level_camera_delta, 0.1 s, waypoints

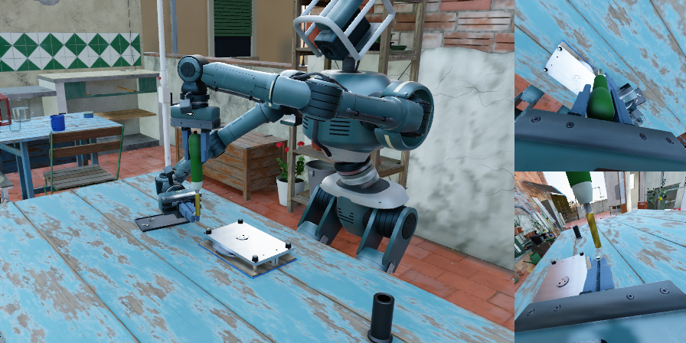R -163 469 1109, 50 13 -86, -86 1 -51, 3. L -147 293 1078, 0 100 -1, -94 0 34, 34. Base. Camera 567, 0 30 96, 100 -1 0

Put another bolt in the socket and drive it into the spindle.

R505501492500500500497 L501499501501500500466 B500500500
